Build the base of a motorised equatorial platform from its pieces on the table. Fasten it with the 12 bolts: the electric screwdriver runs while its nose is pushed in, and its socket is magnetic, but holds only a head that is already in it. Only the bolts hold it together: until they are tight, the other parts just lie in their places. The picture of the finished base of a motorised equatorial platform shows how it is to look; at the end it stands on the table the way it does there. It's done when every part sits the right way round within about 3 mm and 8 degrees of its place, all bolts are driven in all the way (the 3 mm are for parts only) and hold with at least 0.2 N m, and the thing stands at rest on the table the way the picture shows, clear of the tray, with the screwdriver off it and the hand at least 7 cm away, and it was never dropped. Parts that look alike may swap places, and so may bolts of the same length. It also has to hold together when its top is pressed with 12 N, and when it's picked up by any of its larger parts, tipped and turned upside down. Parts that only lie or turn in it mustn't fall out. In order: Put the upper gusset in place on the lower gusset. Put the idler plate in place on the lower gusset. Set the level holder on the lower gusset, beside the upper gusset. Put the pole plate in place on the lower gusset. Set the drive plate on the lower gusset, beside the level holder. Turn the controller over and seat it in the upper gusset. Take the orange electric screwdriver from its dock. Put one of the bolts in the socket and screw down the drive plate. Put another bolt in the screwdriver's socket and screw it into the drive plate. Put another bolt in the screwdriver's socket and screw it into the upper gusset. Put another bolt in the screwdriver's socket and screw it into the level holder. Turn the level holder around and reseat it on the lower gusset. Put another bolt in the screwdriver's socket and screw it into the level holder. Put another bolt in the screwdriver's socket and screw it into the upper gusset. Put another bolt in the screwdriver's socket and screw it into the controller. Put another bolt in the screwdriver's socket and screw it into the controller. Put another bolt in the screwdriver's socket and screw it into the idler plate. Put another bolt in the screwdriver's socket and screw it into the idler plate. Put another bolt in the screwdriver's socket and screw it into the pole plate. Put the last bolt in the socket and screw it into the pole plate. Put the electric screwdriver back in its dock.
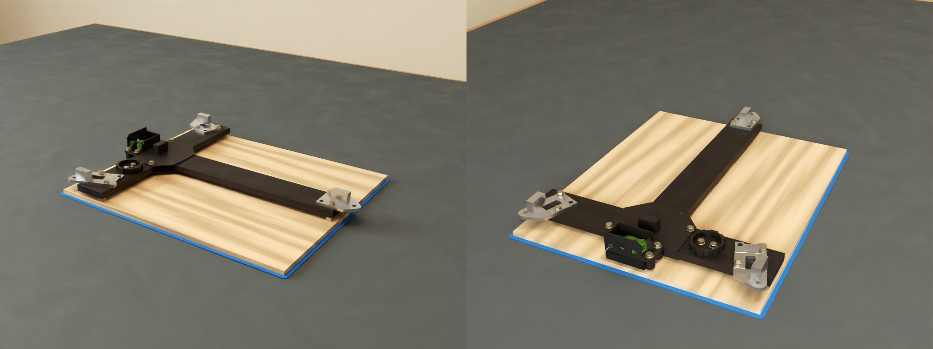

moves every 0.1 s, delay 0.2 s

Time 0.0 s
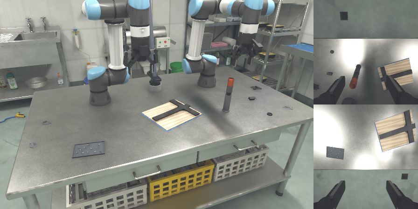C529 R483584471500600500594500534085 L607587512501600501406501465085

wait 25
L503502505500499500500
L509507513500497500500
L513510519500495500500
L514511520500495500500
L518513523500494500500
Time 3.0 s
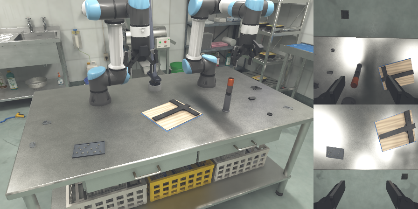C529 R483584471500600500594500534085 L610589516500600501408501462085

L524517529500492500500
L528518534500491499500
L529518536500491499500
L528518536500491500500
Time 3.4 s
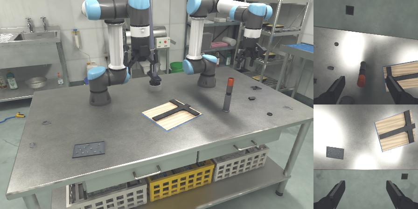C529 R483584471500600500594500534085 L619596527500600501412500452085

L527519536500491500500
L526519535500491499500
L526519535501491499500
L526518536501491499500
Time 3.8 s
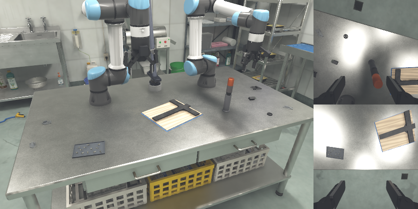C529 R483584471500600500594500534085 L631604543499600500420500440085

L528516537500491499500
L528516537500491499500
L527517535501491499500
L526518534501491500500
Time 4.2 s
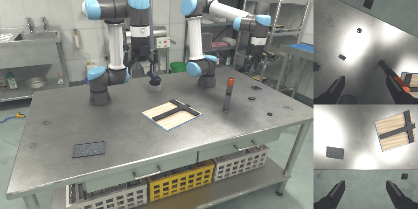C529 R483584471500600500594500534085 L644612560500600500429500430085

L526519535501491500500
L525519535501491499500
L526520535501491499500
L526520535501491499500
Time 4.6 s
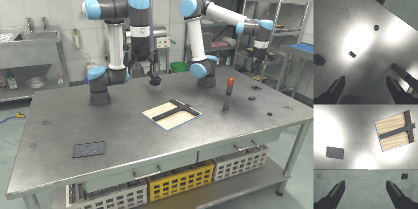C529 R483584471500600500594500534085 L655620575499600501439500420085

L527520536500491499500
L528519536500491499500
L529518535501491499500
L530518534501491499500
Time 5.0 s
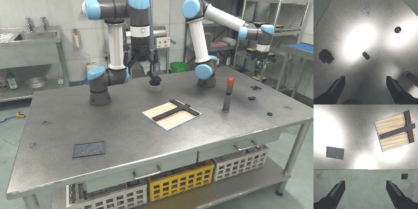C529 R483584471500600500594500534085 L665628589499600500450500414085

L530517534501491500500
L529517534501491500500
L527517533501491499500
L523517530501492499500
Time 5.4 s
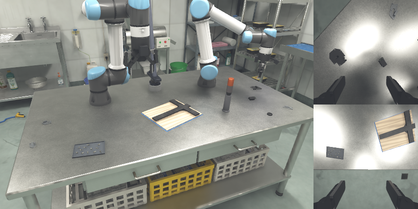C529 R483584471500600500594500534085 L680637607499600500464500407085

L518515524501494499500
L515512519501495499500
L515511519501495499500
L511509515500496499500
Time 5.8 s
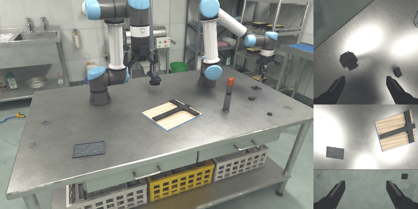C529 R483584471500600500594500534085 L689644619499600501474500403085

L505504507
hold
hold
hold
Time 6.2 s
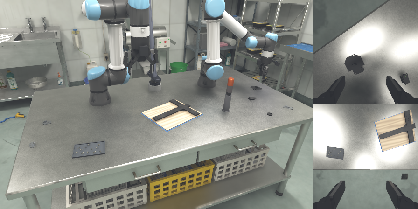C529 R483584471500600500594500534085 L693647624500600500479500402085

hold
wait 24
L500500501500501500495
L500501502500504500500
L500503503499508500492
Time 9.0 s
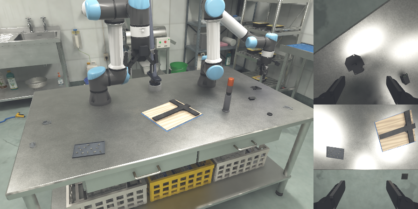C529 R483584471500600500594500534085 L693647624500600501479501402085

L500506505498514500500
L501508507498518500487
L502509509498523500500
L502511510497526500488
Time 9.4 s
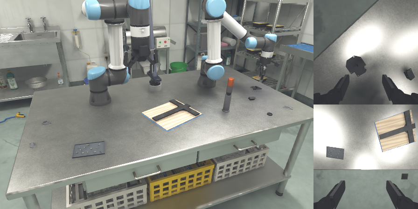C529 R483584471500600500594500534085 L693648625500600499466499406071

L501512510497528500500
L501513510497528499488
L501512510497528499500
L499512510497528500493
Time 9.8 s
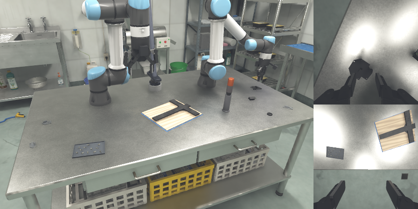C529 R483584471500600500594500534085 L693654630498600494429495429036

L499510509497524500500
L500508508497520500496
L500506506498515500500
L500505505499510500500
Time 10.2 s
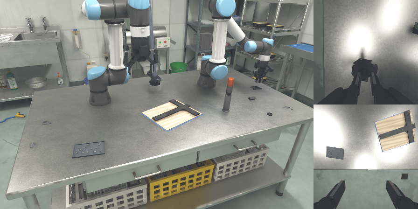C529 R483584471500600500594500534085 L693659634495599490408492462017

L500503503500506499500
hold
hold
hold
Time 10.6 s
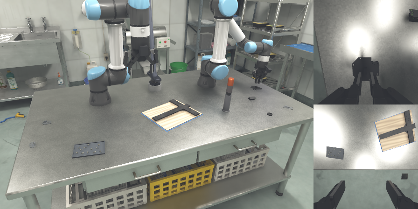C529 R483584471500600500594500534085 L693660636494599489403492476017

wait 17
L500504500
L500510500
L500514499
L500515499
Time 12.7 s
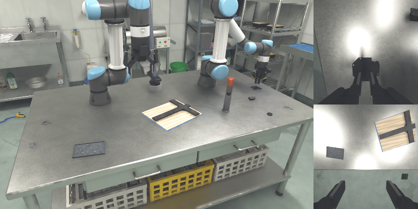C529 R483584471500600500594500534085 L693662636494599490403492476017

L500512499
L500509499
L500504500500500500500
L500502500500500500483
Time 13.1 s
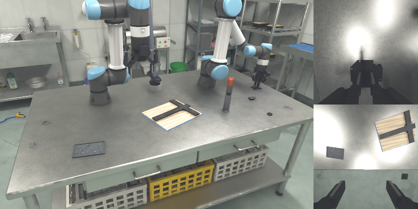C529 R483584471500600500594500534085 L693667635494599490403492476017

L500500500
hold
hold
hold
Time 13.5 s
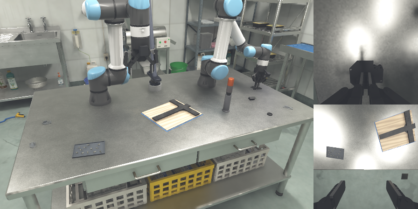C529 R483584471500600500594500534085 L693668635494599490403492476007

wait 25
R495502501500501500500 L500497500
R485507504500503500500 L500490500
R478511506500505500500 L497482497500502500500
R476512505500506500500 L490475491500506500500
R472514505500507500500 L483471484500511500500
